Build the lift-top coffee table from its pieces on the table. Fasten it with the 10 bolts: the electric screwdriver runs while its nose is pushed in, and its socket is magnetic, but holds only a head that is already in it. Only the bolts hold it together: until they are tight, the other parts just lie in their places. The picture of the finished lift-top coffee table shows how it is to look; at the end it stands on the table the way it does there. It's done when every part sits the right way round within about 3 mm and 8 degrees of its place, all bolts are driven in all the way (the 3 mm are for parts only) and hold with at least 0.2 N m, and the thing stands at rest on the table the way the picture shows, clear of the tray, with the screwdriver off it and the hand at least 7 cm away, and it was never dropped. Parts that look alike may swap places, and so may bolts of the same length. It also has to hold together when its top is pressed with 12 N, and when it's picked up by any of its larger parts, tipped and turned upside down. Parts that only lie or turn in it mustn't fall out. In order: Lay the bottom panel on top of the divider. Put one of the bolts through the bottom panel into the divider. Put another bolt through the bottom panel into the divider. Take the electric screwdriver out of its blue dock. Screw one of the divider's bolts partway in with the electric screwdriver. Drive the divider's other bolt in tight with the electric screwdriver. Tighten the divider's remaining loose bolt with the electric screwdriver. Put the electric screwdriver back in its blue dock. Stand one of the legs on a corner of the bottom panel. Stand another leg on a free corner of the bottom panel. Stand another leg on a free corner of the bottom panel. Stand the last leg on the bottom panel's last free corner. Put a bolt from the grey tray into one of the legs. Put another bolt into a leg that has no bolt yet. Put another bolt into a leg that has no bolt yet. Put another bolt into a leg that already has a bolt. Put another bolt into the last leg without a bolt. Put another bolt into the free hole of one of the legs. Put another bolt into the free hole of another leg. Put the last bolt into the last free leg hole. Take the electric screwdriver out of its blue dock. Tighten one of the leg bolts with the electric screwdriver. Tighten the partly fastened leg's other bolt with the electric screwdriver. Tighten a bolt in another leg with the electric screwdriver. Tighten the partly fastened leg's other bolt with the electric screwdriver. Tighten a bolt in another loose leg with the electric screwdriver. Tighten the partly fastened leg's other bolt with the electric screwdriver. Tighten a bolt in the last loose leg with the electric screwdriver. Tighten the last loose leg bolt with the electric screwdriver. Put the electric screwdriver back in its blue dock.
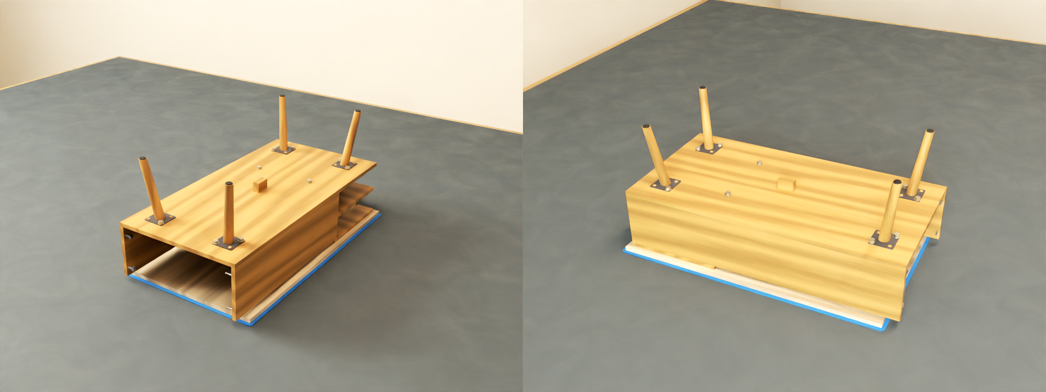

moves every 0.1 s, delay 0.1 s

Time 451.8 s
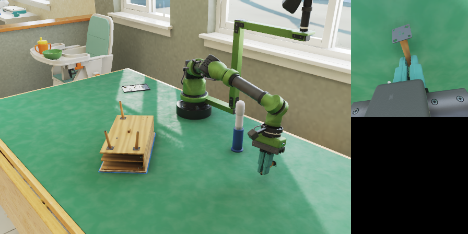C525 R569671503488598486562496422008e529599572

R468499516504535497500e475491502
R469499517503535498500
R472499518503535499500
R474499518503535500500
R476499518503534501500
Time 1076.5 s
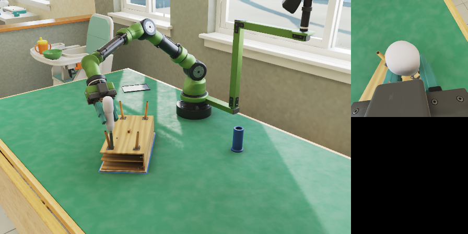C525 R446634522536570438414500449033e469576619

hold
hold
hold
hold
hold
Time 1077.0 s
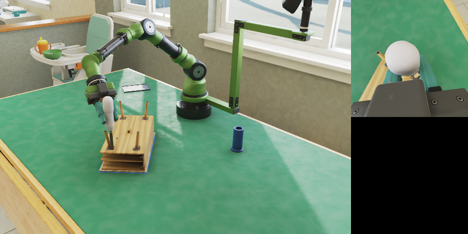C525 R446634522536570438414500449033e469576619

hold
hold
hold
hold
hold
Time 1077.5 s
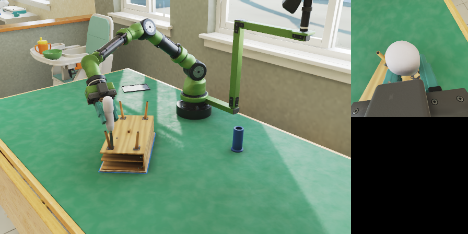C525 R446634522536570438414500449033e469576619

hold
hold
hold
hold
hold
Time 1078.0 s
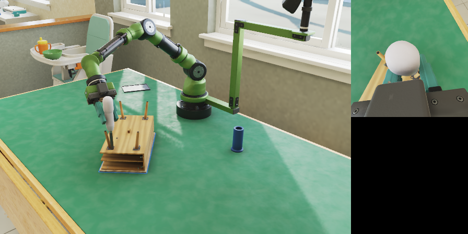C525 R446634522536570438414500449033e469576619

hold
hold
hold
hold
hold
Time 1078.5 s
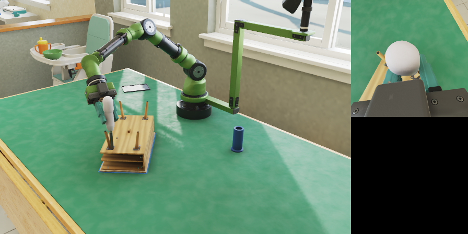C525 R446634522536570438414500449033e469576619

hold
hold
hold
hold
hold
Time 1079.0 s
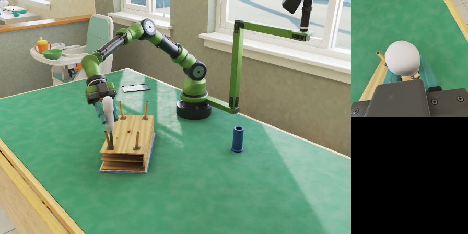C525 R446634522536570438414500449033e469576619

hold
hold
hold
hold
hold
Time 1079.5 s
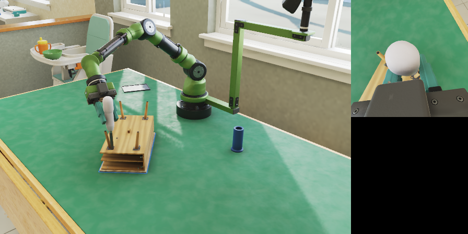C525 R446634522536570438414500449033e469576619

hold
R501509500
R501505499
R501500499
R500494499
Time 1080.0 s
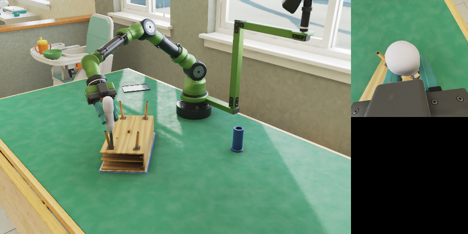C525 R446633522536570439414500449033e470576619

R501493498
R502492497
R504492496
R506494497
R514493498
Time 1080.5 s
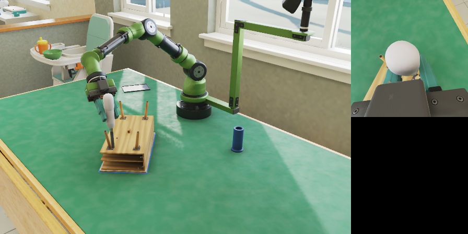C525 R447630520536571439414500449033e471575618

R525493499
R531493499
R531494499
R525496499
R516500501
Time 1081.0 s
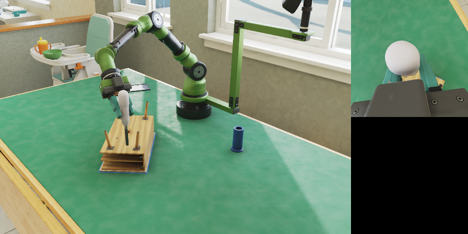C525 R462627520536571439414500449033e478568620

R509503502
R504504502
R502503502
R501501501
hold
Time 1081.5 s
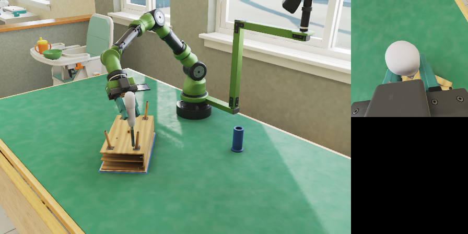C525 R464629520536571439414500449033e479567621

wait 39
R500501500
R501503501
R501504501
R500503501
R499503500
